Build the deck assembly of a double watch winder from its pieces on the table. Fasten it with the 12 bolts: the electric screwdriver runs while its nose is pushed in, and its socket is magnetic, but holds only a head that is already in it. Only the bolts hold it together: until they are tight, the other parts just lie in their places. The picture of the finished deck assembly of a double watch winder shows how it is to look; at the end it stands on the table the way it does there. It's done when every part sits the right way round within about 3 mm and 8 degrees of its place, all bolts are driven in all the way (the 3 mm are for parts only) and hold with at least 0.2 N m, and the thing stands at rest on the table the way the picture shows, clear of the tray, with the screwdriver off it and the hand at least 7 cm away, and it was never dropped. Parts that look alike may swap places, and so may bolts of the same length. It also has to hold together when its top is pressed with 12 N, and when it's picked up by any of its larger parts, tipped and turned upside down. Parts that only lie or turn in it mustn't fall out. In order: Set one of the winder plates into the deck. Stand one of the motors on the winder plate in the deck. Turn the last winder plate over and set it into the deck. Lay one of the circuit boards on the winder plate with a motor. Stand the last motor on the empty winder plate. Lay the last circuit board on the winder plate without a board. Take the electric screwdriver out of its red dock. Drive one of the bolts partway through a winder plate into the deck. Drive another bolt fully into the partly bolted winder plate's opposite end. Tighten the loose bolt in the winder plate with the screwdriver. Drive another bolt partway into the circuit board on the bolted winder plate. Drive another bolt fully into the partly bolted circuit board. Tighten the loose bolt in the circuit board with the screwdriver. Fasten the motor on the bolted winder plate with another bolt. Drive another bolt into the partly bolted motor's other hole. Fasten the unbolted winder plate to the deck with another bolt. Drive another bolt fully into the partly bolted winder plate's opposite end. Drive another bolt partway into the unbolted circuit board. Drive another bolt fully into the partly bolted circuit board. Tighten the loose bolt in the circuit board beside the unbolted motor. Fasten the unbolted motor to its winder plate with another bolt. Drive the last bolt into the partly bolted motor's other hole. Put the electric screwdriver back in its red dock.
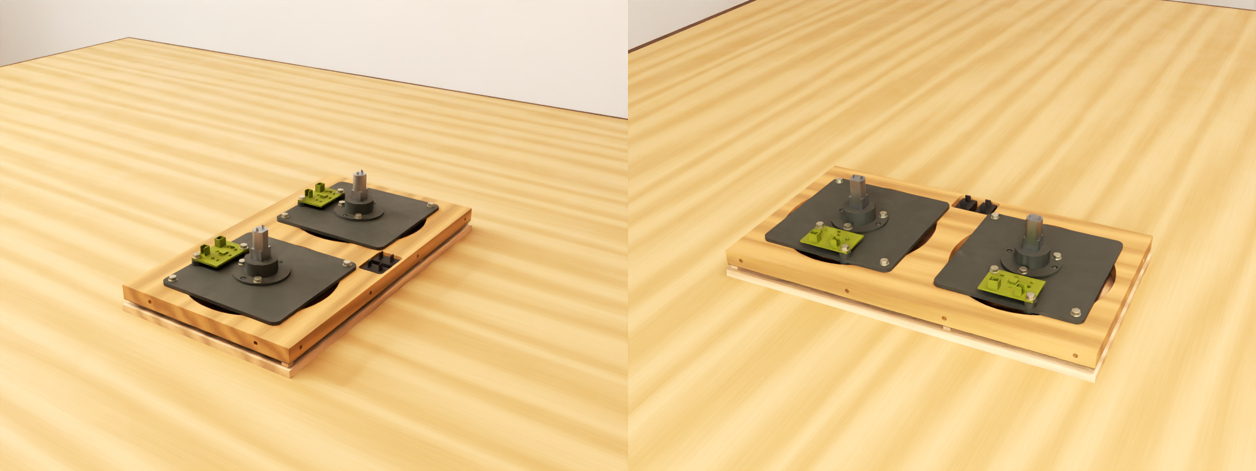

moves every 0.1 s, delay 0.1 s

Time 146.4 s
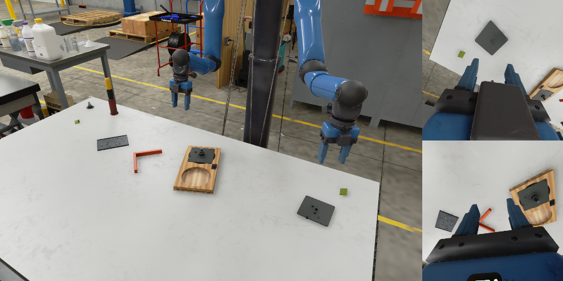C534 R467653546495599491589500455056e503622618 L599640427499600500400499500056e599595506

hold
hold
hold
hold
hold
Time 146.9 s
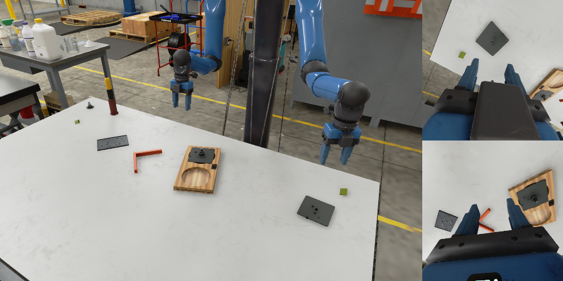C534 R466653546496599491589500455056e503622618 L599640427499600500400499500056e600595506

hold
hold
R500503500 L500503500
R499509501e500509500 L499508501e500509500
R499516501e500518500 L499515501e500518500
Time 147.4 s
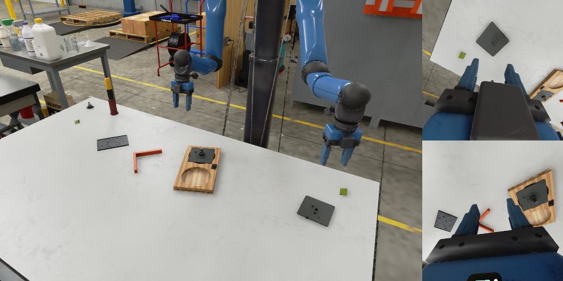C534 R467654545495599491589500455056e503622618 L600641426499600500400499500056e600595506

R500521500e500524499 L500521501e500524500
R500524499e500527499 L501525499e500526500
R501529499e500531499 L501530499e500530499
R500532500e500536499 L500532500e500535499
R500533501e499540499 L500532501e500539498
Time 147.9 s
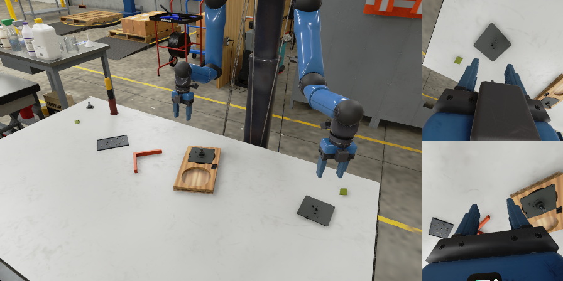C534 R467668545495600491589500455056e503633619 L600656426499600500400499500056e600607506

R500532501e499544498 L499531500e500542497
R500529501e498547496 L500529500e500543496
R500526501e498548496 L500526499e500543495
R501521501e498546495 L500521499e500540494
R501515501e497541495 L500515499e500535494
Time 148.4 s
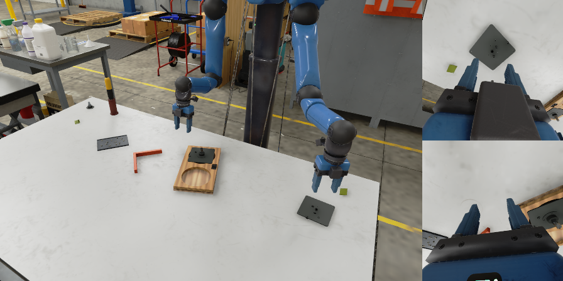C534 R467685545496600492589500455056e504646620 L599672427499600499400499500056e600620507

R500509500e497534494 L500508499e500528494
Re497524495 Le500519495
hold
hold
hold
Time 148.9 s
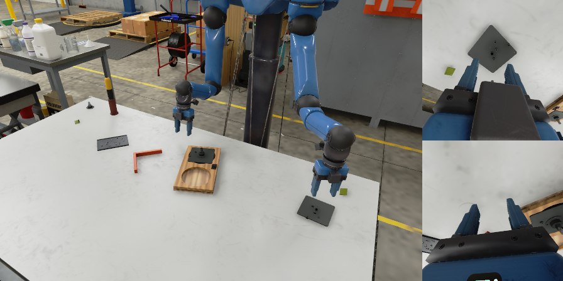C534 R467688545495599491589500455056e503657618 L599675426499600500400499500056e600630506

hold
hold
hold
hold
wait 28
L500502501500494500500
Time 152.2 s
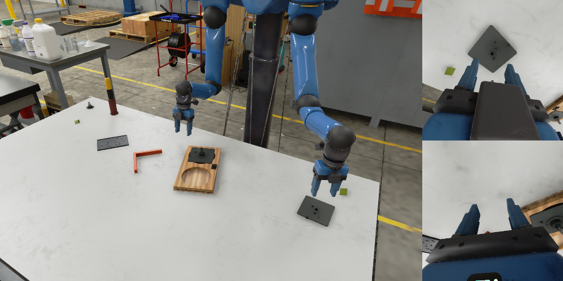C534 R467688545495599491589500455056e503656618 L599675426499600500400499500056e600630506

L498507501500482500500
L497512502500470500497
L496515504500461500507
L496517504500456500500
L497518504500454500500
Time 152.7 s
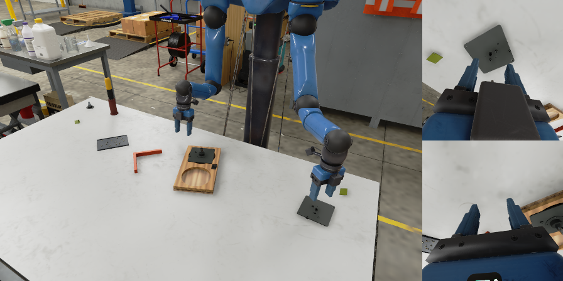C534 R467688545495599491589500455056e503656618 L598681428499600500413500451053e599631508

L497517504500455500500
L496516503500457500500
L496517502500465500500
L498518502500479500500
L499514502500491500500
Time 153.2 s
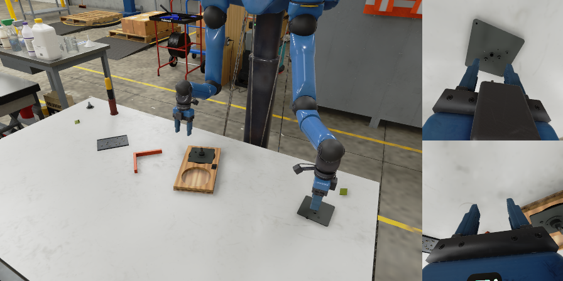C534 R467688545495599491589500455056e503656618 L596690429500600501466501406053e598633509

L500506501
L500501500499500500500
hold
hold
hold
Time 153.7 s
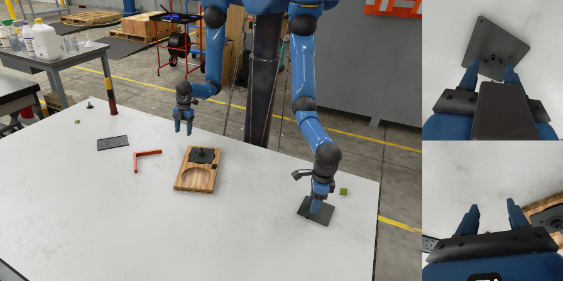C534 R467688545495599491589500455056e503656618 L596693430500600500474500403053e598633510

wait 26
L500501500500500500494
L500504500
L500506500
L500506500500500500504
L500505500
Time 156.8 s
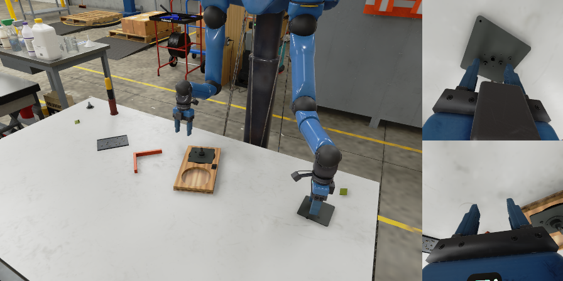C534 R467688545495599491589500455056e503656618 L596695429500600500474500403053e598633510

L501504500
L501503501
L500502501
hold
hold
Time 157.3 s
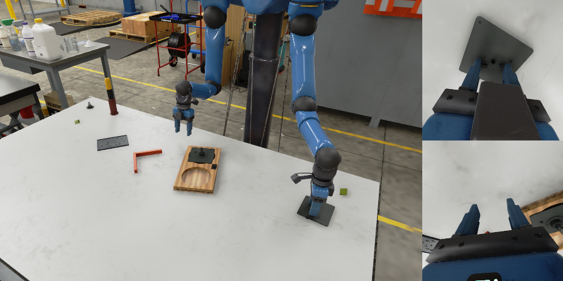C534 R467688545495599491589500455056e503656618 L596697430500600500474500403047e598633510

L500500500500500500460
L500500501500500500460
L500500501500500500460
hold
L500500500500500500460
hold
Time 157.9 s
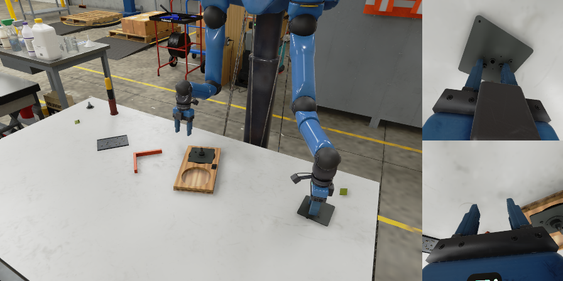C534 R467688545495599491589500455056e503656618 L596697430500600500474500403039e598633510

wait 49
L500495501
L500486501
L496477504501499502500
L487471511502498506500
L477473519502497510500
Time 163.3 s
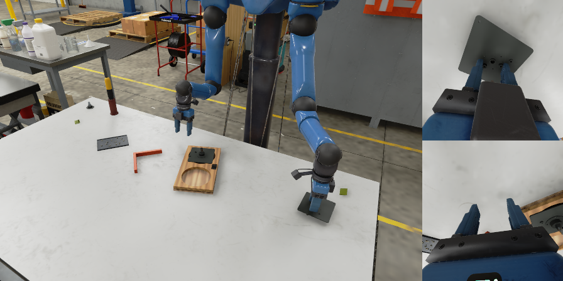C534 R467688545495599491589500455056e503656618 L595692430499600500475500403039e598634511

L468482527503495515500
R501499500499498497500 L463489532505494518500
R504499498497495492500 L462491534506494519500
R506500496495492487500 L460491534507494519500
R507500494493490482500 L459491534508495518500
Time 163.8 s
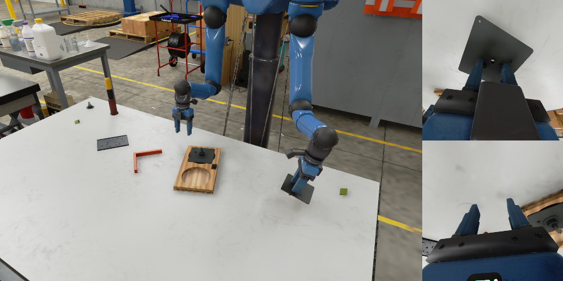C534 R468688545504599488591491460056e502656617 L576681447468595506485501401039e598643523

R509499493492489480475 L459490534509495518500
R511498492491489480500 L460489534511495518500
R514497491489490480500 L461488534512495517500
R515496490489492480500 L462488534513495517500
R515494488488493481500 L462488534515496517500
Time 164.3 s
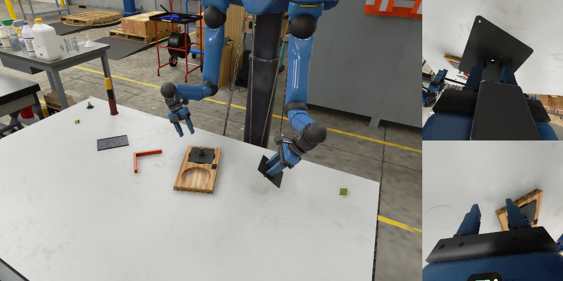C534 R474687540544587476586452483038e498656614 L554675465439578517492516402039e596649534

R516492488487493481500 L461488535516497516500
R513488488486494480500 L461488534516497515500
R508480488486496481500 L463487534517497515500
R504473489485497481500 L464487534519498514500
R501466490485498481500 L464487535520499513500
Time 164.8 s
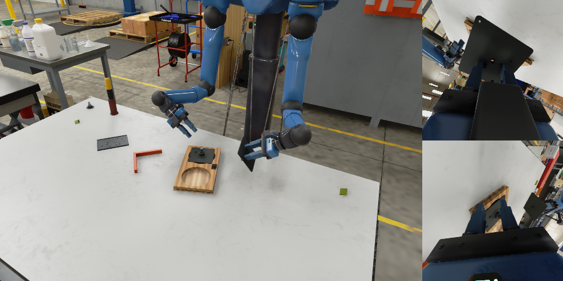C534 R481680533574557464563423508031e493655611 L534668484420550533489542410039e594652544

R502464489484499482500 L463486535520500513500
R508468487484500482500 L464486535520501513500
R516474483484501482500 L466487534521501512500
R523480480484501483500 L468487532521502511500
R528485480487501486500 L473488528518502509500
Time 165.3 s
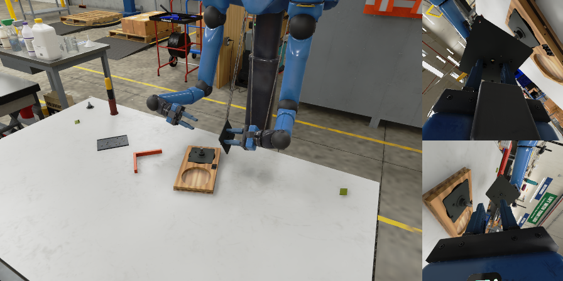C534 R484664527587520454537413532031e491654609 L516662501413519545477566429039e593654550

R530491481492501491500 L479491520513501506500
R527496484496501495500 L487495512508501504500
R522499488 L495498505504500502500
R516500492
hold
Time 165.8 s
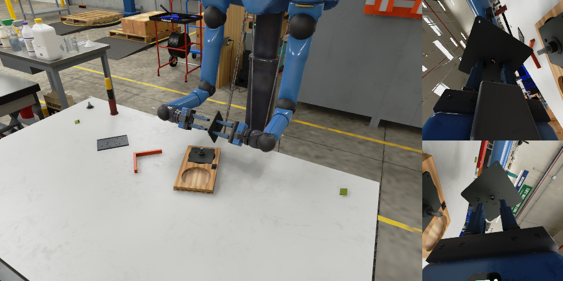C534 R499659517588500452524413544031e495655609 L506658511413499549468577445039e592655554

hold
R500501500
hold
hold
hold
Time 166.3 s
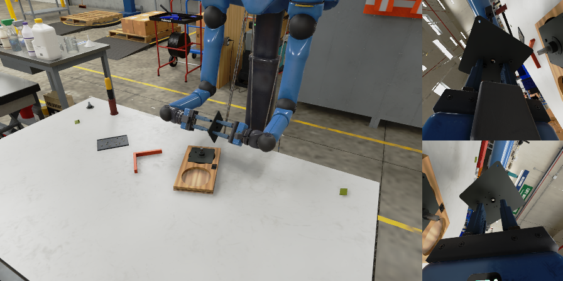C534 R501659516587500452524413543031e496655610 L506658511413499549468577445039e592655554

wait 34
R502499500500500500496
R507499498
R511500497500500500494
R510500497500500500504
R508500498
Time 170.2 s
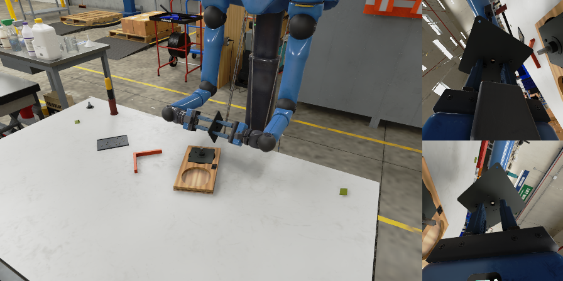C534 R504659515588500452524413543026e497655610 L506658511413499549468577445039e592655554

R506500498
R505499498
R504499498
R503500499
R502501499
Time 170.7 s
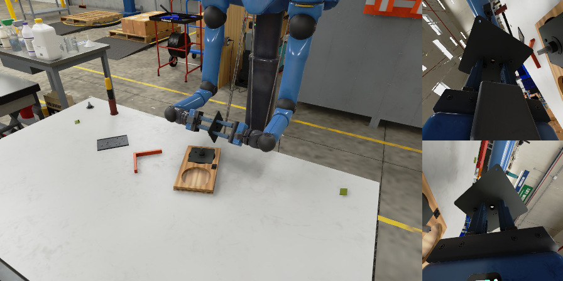C534 R507659514588500452524413544025e498655610 L506658511413499549468577445039e592655554

hold
hold
R500499500500500500475
hold
hold
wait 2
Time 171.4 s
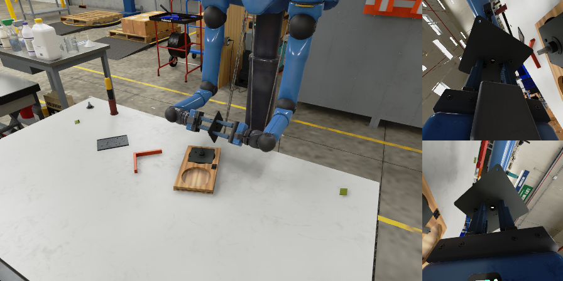C534 R507659514588500452524413543022e498655610 L506658511413499549468577445039e592655554

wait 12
L500500500500500500514
L500500500500500500512
hold
hold
hold
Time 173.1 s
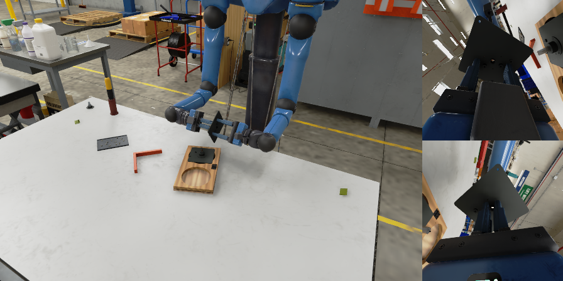C534 R507660514587500451524413543011e498655610 L506658511413499549468577445052e592655554

hold
L501500499
L509500495
L517500491
L522500489
L522500488
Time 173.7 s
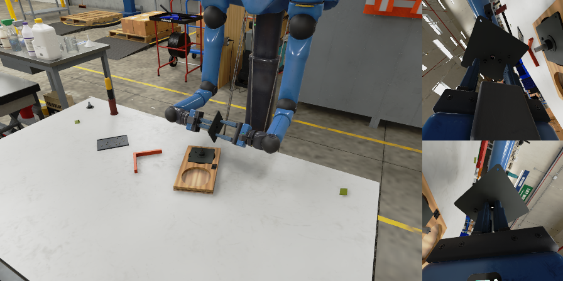C534 R507660514588500452524413543011e498655610 L511658508413499549468577445051e592654553

L517500490
R500500500 L511500494
L506500497
hold
hold
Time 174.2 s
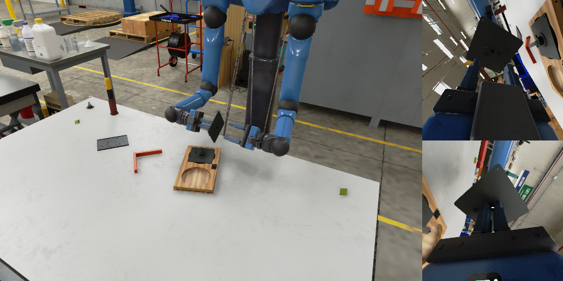C534 R507660514588500452524413543011e498655610 L518658504413499549468577445051e594654551

hold
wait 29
R499501497503500502500 L501501499494501500500
R497502492509499506500 L503504496485503500500
R495504486514497510500 L505505493476505500500
R494506482518496512500 L506507491470506499500
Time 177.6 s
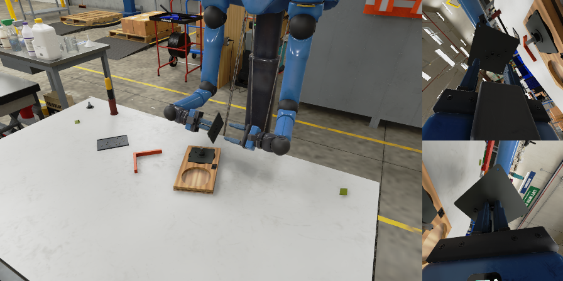C534 R506660512588510453529411536011e497655608 L519659503415507551466568434051e593654550

R493507480520497513500 L507507489467508499500
R491507480520499515500 L507506488466509500500
R491506480519500516500 L508506488466511500500
R491506480519500516500 L508506488466512499500
R491507480518501516500 L507506488467513499500
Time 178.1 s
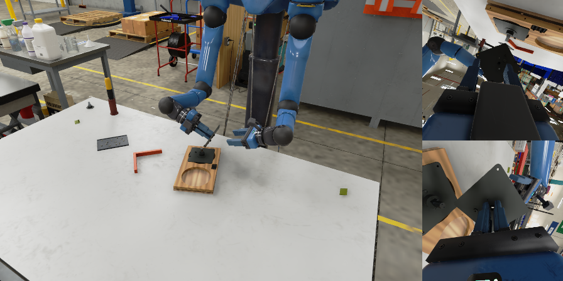C534 R502664500581548467552415504011e490650592 L523663497424541550453517414051e591652544

R491507480517503517500 L506507490468515498500
R490505480517504518500 L504508491469516497500
R489504480516505518500 L501508493470518497500
R489504480514507519500 L499509494470519497500
R490503480513508520500 L500509493471520496500
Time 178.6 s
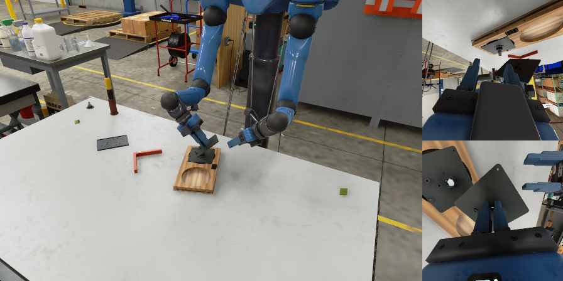C534 R496668488555582484577443472011e488638571 L525668491441573535426469441051e588651541

R489502479512508520500 L503507491472520494500
R488503479511509520500 L506505488473521493500
R488504479509510521500 L509504484474522493500
R488504478507510521500 L512502481475523492500
R489507481505509519500 L514501479476523489500
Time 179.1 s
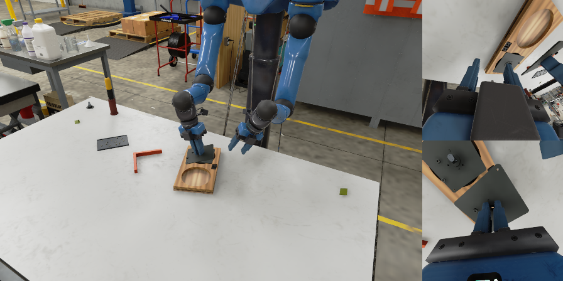C534 R490670477521598496585479451011e492629558 L528671484460590514409461489051e585651541

R492513485504507515500 L516501479478524487500
R495518490502505510500 L517501480479524487500
R497521495501503505500 L516500481481523487500
R499523498 L514500483484519488500
R500523499 L511499487488514491500
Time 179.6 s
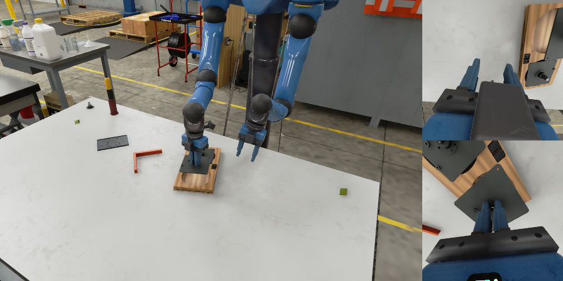C534 R486680471501600501582500442011e496620550 L538672472485598487411492545051e583650542

R500521499 L507500493493509494500
R500518499
R500513500
hold
hold
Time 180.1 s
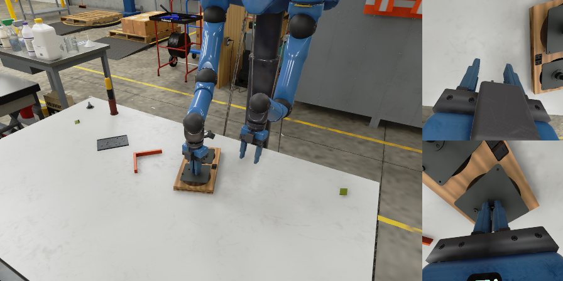C534 R486689471501600500582499442011e496618549 L539672470489598482415500552051e583650542

hold
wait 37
R501502500500501501500
R501505500
R501506500
R500505500
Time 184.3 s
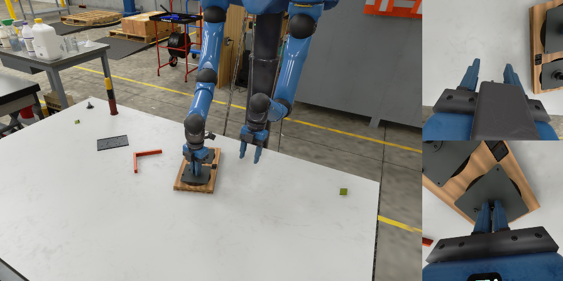C534 R487690471500600500581500442011e496618549 L539672470489598482414499552051e583650542

R500504500
R500503500
R500502500
R500501500
R500501500
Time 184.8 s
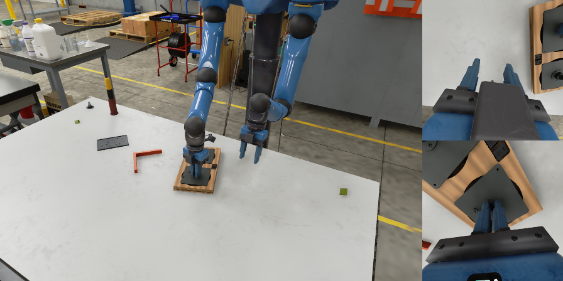C534 R487692471500600500581500442011e496617548 L539672470489598482415499552051e583650542

hold
hold
hold
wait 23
R500500500500500501514
R500500500500500501510
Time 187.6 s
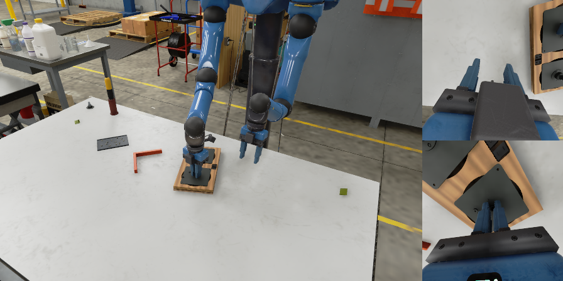C534 R487693471500600500581500442011e496617548 L539672470489598482415499552051e583650542

hold
hold
hold
hold
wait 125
R500498501 L500497500
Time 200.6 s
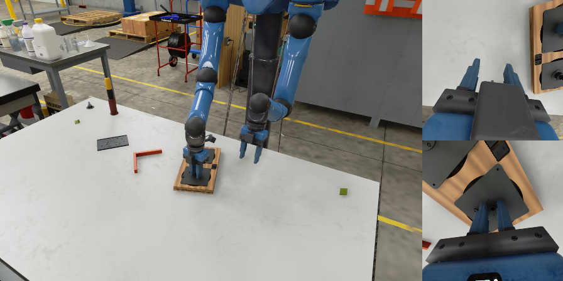C534 R487693471500600500581500442021e496617548 L539672470489598482415499552051e583650542

R500492501e499494500 L500491500e499493499
R500484500e499483499 L500484500e500484500
R500477500e499475499 L500478500e500477500
R500473501e500472500 L500474501e500473500
R500471501e500470500 L500471501e500470501
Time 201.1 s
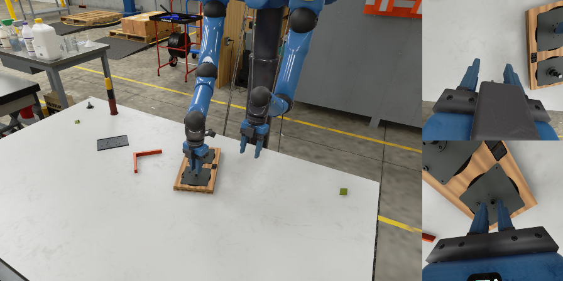C534 R487685471500600500581500442021e496611548 L539664470489598482415499552051e583644542

R500471501e500468500 L500471500e501468501
R500474501e500469501 L500474500e501469502
R500479501e500472501 L500480500e502472503
R501487501e500479501 L500487500e502479504
hold
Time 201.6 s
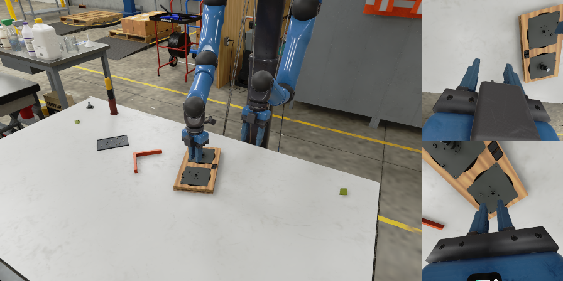C534 R487671470500600501581501442021e496598548 L539650470489598482415499552051e582632541

R500499501
hold
hold
hold
hold
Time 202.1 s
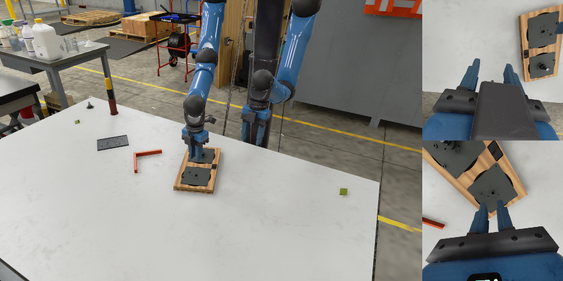C534 R487671471500600500581500442021e496596548 L539650470489598482415499552051e583629542

hold
hold
hold
L501500500
L511503498501497500500
L525506495502494500504
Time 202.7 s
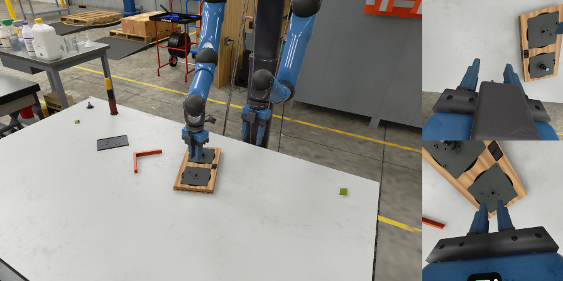C534 R487671471500600500581500442021e496596548 L540650470489598482415499552051e583629542

L538509492502491499500
L546512490503489499500
L548513490503488500497
L548513491503488499500
L548512491503488499500
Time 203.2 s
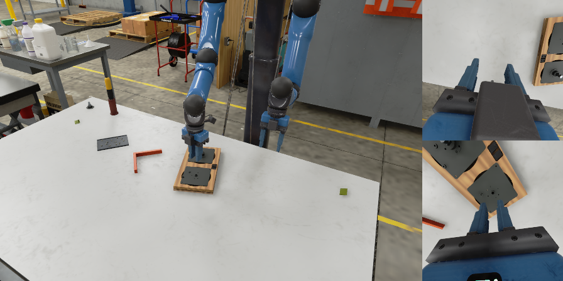C534 R487671471500600500581500442021e496596548 L560655466492599485407497536055e590630543

L548511491503488499500
L548511492503488499500
L547511493503488499500
L547513492503488499500
L546514491503488499500
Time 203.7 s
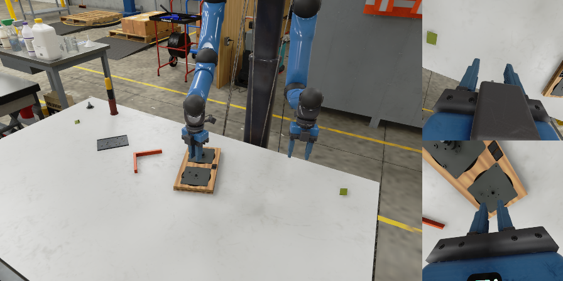C534 R487671471500600500581500442021e496596549 L589663461496599491401497511053e598630542

L546514491503488499505
L547513491503488499503
L547512490503489499500
L546511490503489499500
L546510490502488499500
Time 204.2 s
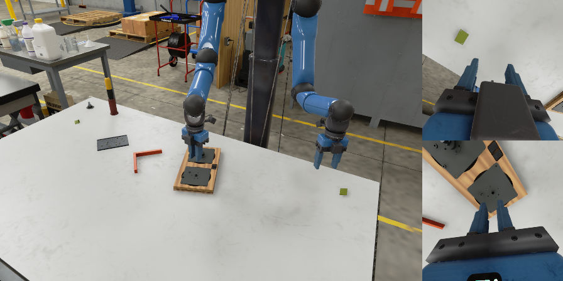C534 R487671471500600500581500442021e496596549 L612670456498600496400497491058e604628536

L544510491502489499500
L535508493502491499500
L524505496502494499500
L513503498501497499500
hold
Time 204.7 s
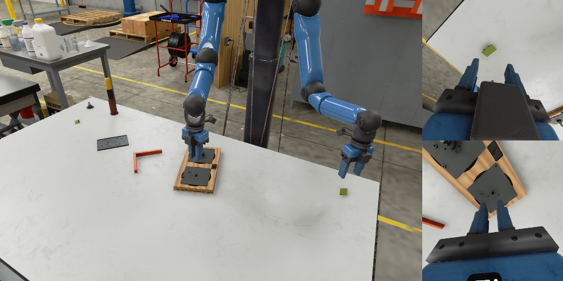C534 R487671471500600500581500442021e496596549 L634675452499600501404499472056e612623528

hold
hold
hold
hold
hold
hold
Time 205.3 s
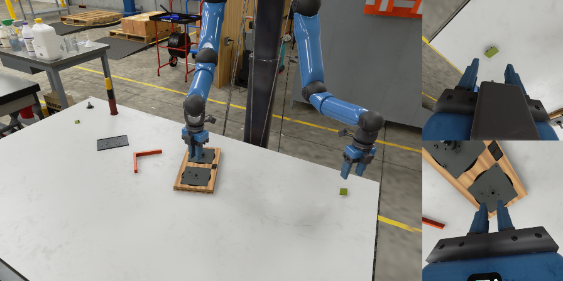C534 R487671471500600500581500442021e496596548 L634675452500600501404500472056e612624528

hold
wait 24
L500503500500495500505
L500509501500484500500
L500516503500473500503
L500522504500464500500
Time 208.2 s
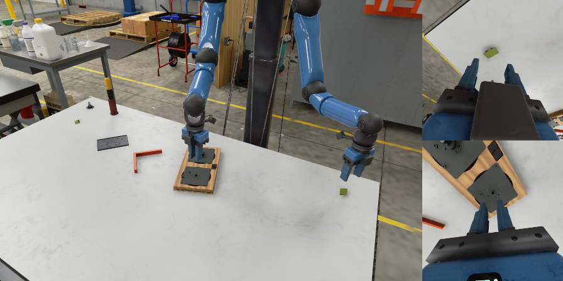C534 R487671471500600500581500442021e496596548 L634678452500600501410500456057e612624528

L500525504500460500500
L500525503499461500500
L500523503499470500500
L499519503500483500500
L499514502
